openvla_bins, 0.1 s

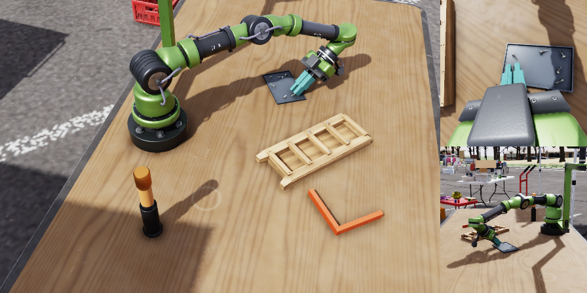R 241 -179 1334, -64 73 25, -51 -64 57, 6. Camera 888, 1 -67 -74

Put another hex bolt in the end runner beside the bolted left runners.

128 127 126 128 128 128 12
